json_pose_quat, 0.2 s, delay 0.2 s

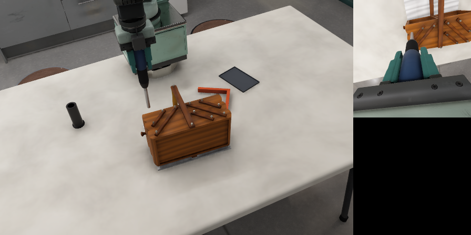R 468 -169 364, 0 0 -100, 9 100 0, 34. Camera 1240 -337 920, -67 22 -70, 39 92 -8
{"arm": {"position": [0.468, -0.169, 0.364], "rotation": [0.002, 0.045, 0.999, -0.001], "gripper": 0.034}}

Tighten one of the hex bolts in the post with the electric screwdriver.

{"arm": {"position": [0.536, -0.105, 0.362], "rotation": [0.001, 0.045, 0.999, -0.001], "gripper": 0.000}}
